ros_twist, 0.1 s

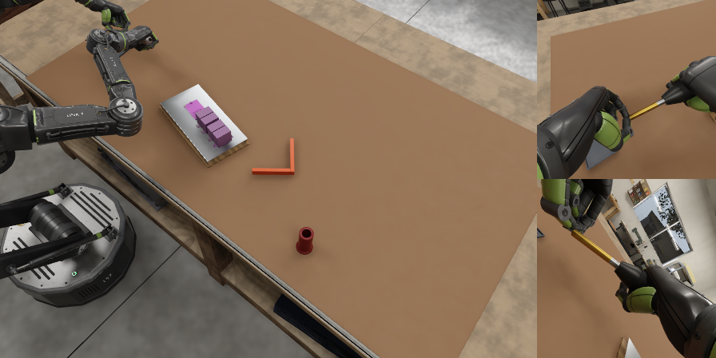R 618 -110 877, 43 -25 -87, 90 21 38, 0, tips 35 63 103, 20 36 70, 5 35 70, -9 31 64, -22 31 61. L 591 36 883, -26 -48 -84, -96 6 26, 0, tips 18 -40 106, 19 -52 108, 7 -45 62, -10 -43 56, -22 -42 51. Base. Camera -36 -1171 1863, 42 35 -84, 64 -77 0

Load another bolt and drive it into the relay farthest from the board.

right_twist: {linear: {x: 0.003, y: -0.027, z: 0.005}, angular: {x: 0.00, y: 0.00, z: 0.00}}
right_gripper: {position: 0.000}
right_thumb: {thumb_x: 0.000, thumb_y: 0.000, thumb_z: 0.000}
right_index: {index_x: 0.000, index_y: 0.000, index_z: 0.000}
right_middle: {middle_x: 0.000, middle_y: 0.000, middle_z: 0.000}
right_ring: {ring_x: 0.000, ring_y: 0.000, ring_z: 0.000}
right_little: {little_x: 0.000, little_y: 0.000, little_z: 0.000}
left_twist: {linear: {x: 0.000, y: 0.000, z: 0.000}, angular: {x: 0.00, y: 0.00, z: 0.00}}
left_gripper: {position: 0.000}
left_thumb: {thumb_x: 0.000, thumb_y: 0.000, thumb_z: 0.000}
left_index: {index_x: 0.000, index_y: 0.000, index_z: 0.000}
left_middle: {middle_x: 0.000, middle_y: 0.000, middle_z: 0.000}
left_ring: {ring_x: 0.001, ring_y: 0.002, ring_z: 0.011}
left_little: {little_x: 0.007, little_y: 0.000, little_z: 0.011}
cmd_vel: {linear: {x: 0.000, y: 0.000}, angular: {z: 0.00}}
